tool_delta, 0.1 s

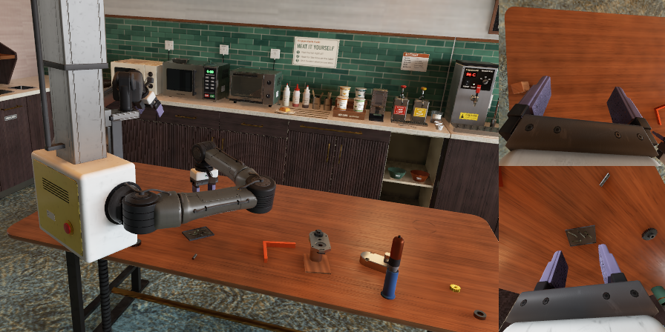R -139 651 1516, 0 100 2, -84 1 -54, 53. L -420 417 1880, 25 82 52, 90 0 -43, 94. Base. Camera 867, 2 33 94, 100 -6 0

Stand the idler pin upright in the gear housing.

R508505518500501471492 L500500500500500500500 B500500500
